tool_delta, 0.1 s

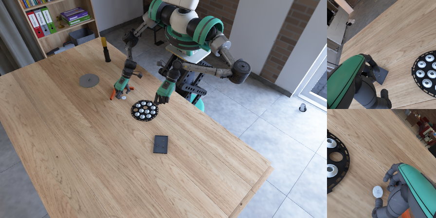R -252 991 979, 0 100 0, -65 0 -76, 26, tips 16 19 106, 16 76 108, 7 44 75, -10 40 66, -22 39 59. L 4 841 792, 0 100 -1, 61 0 80, 27, tips 17 -18 107, 16 -76 107, 6 -44 74, -10 -41 66, -21 -39 60. Base. Camera 1774, 1 75 66, 100 -1 0

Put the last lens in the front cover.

R499500510500500500499t500500500i500500500m500500500r500500500l500500500 L500500500t500500500i500500500m500500500r500500500l500500500 B500500500
